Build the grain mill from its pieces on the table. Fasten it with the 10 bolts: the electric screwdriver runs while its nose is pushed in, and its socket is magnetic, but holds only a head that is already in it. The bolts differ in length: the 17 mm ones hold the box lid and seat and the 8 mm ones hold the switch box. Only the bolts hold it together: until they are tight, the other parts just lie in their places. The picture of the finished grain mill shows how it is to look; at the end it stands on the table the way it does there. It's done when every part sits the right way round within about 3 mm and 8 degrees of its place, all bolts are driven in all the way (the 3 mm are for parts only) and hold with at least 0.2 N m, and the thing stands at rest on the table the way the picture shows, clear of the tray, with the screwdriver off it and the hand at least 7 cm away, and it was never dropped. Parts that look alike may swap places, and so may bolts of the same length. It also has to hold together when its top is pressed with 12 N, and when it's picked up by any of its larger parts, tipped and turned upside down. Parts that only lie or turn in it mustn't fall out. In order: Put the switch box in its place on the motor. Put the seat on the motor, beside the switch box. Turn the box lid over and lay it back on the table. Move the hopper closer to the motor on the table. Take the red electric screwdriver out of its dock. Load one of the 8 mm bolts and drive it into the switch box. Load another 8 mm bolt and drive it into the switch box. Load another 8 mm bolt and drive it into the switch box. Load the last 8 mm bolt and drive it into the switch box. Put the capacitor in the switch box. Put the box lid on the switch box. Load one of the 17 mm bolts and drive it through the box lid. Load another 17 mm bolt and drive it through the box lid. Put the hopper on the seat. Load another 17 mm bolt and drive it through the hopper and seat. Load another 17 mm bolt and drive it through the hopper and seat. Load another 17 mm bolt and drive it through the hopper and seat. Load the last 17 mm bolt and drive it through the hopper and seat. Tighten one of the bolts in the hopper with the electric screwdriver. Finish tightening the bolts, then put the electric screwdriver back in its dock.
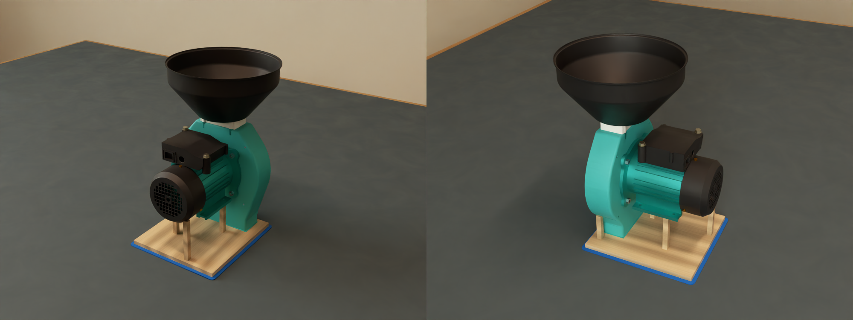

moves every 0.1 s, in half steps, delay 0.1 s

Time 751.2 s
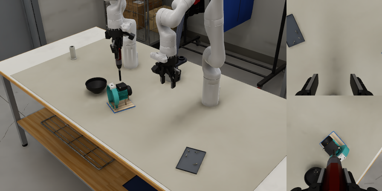C533 R460698649502600500472501404030e450609727 L521710590500600501430499572056e573600642

R508512544
R503514528
R502508516
R500506508
hold
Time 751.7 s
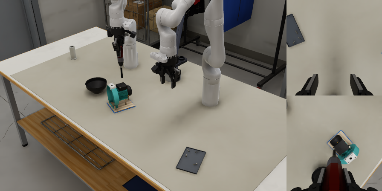C533 R461700659502600502472502404030e452606735 L521710590500600501430499572056e573600642

hold
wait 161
R500500500
R501502499
R501508499
R501514499
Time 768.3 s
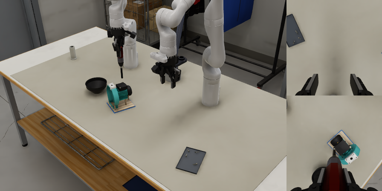C533 R461701659502600501472502404030e452606735 L521710590500600501430499572056e573600642

R499520499
R500520497
R500520497
R500518500
R500514500
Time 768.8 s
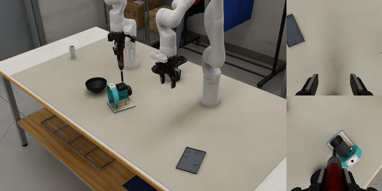C533 R461706658502600502472502404030e451606733 L521710590500600501430499572056e573600642

R500512500
R500514500
R500516503
R500514503
hold
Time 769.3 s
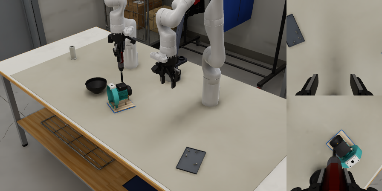C533 R461708658501600502472502404030e451607733 L521710590500600501430499572056e573600642

R501514499
hold
hold
hold
hold
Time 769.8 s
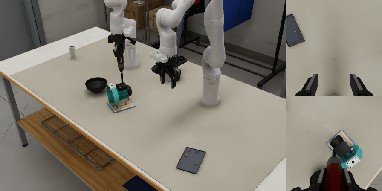C533 R461709658502600502472502404030e451607732 L521710590500600501430499572056e573600642

hold
hold
hold
hold
hold
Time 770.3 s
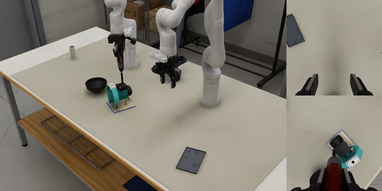C533 R461709658502600502472502404030e451607732 L521710590500600501430499572056e573600642

hold
hold
hold
hold
hold
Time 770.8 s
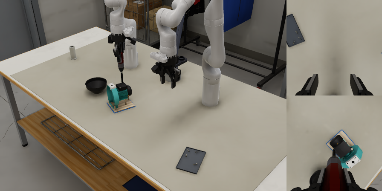C533 R461709658502600502472502404030e451607732 L521710590500600501430499572056e573600642

hold
hold
hold
hold
hold
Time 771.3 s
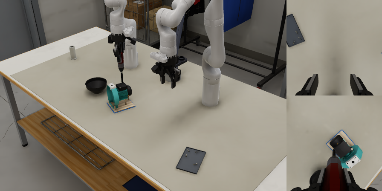C533 R461709658502600502472502404030e451607732 L521710590500600501430499572056e573600642

hold
hold
hold
hold
hold
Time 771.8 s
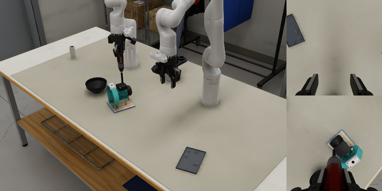C533 R461709658502600502472502404030e451607732 L521710590500600501430499572056e573600642

hold
hold
hold
hold
hold
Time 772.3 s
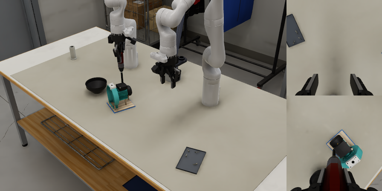C533 R461709658502600502472502404030e451607732 L521710590500600501430499572056e573600642

hold
hold
hold
hold
hold
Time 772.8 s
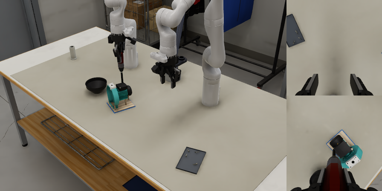C533 R461709658502600502472502404030e451607732 L521710590500600501430499572056e573600642

hold
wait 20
R501508501 L497500503
R500506500 L492500509500498500500
R501500501 L482500521500496500503
R501494501 L472500534500492500500
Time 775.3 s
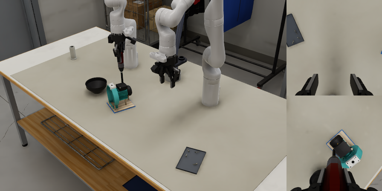C533 R461708658502600502472502404030e451607733 L519710592500600501429499571056e573600643

R501484501 L460502550499490501495
R499470499 L450504560500486503500
R489452500 L443506570500484503490
R473448505 L440508570500484503500
R455454509 L437508573500484503497
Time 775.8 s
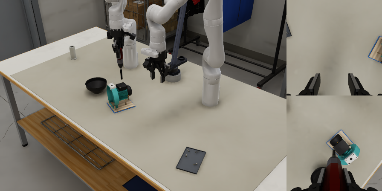C533 R460701659502600501473502404030e451606735 L508711606499600501422498562049e572600644

R438460509 L440510573501484504500
R421468510 L440514573501484504500
R408472511 L440516570501484504500
R401476513 L440518570501484501496
R397478514 L440518567501484504500
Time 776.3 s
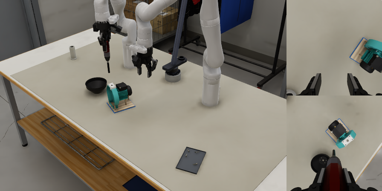C533 R441692661502600501473502404030e448605739 L492714625496600501414496550043e565601645

R398476513 L440522567501484504497
R398476513 L439524569501484504500
R397478514 L436528572500484503500
R394480514 L437530573501484501500e444518532
R396480516 L437530573501484504495
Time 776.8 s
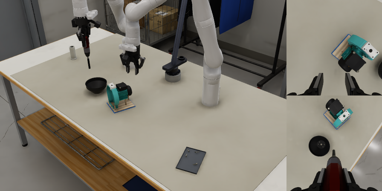C533 R414687665502600501473502404030e440607739 L476720643493600501407494536039e553604649

R398484516 L437534570501484504500
R400482514 L437538570501484504500
R400480511 L439542569503484503500
R404482513 L437544570503484503495
R417486511 L436548572501484504500
